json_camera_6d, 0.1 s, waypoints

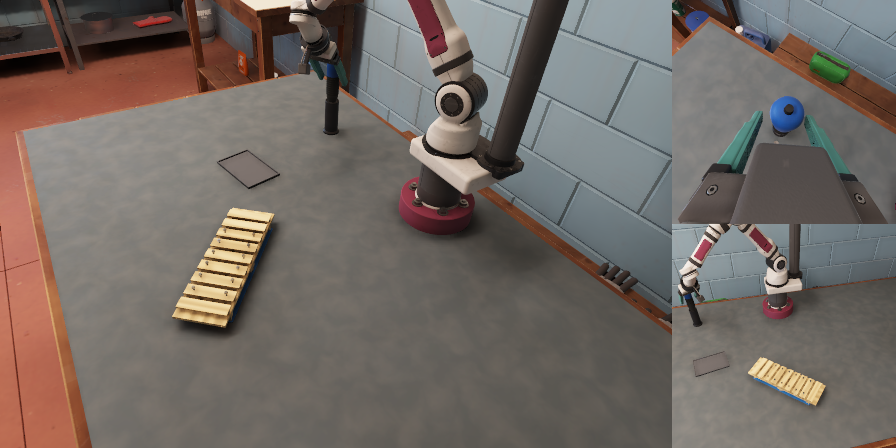R -10 -397 1250, 26 30 92, 87 35 -36, 62. Camera 685, 4 -75 -66
{"arm": {"position": [-0.010, -0.397, 1.250], "rotation": [0.428, -0.888, 0.169, 0.867, 0.350, -0.355], "gripper": 0.062}}

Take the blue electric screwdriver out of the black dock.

{"arm": {"position": [-0.006, -0.392, 1.260], "rotation": [0.433, -0.886, 0.169, 0.865, 0.355, -0.354], "gripper": 0.062}}
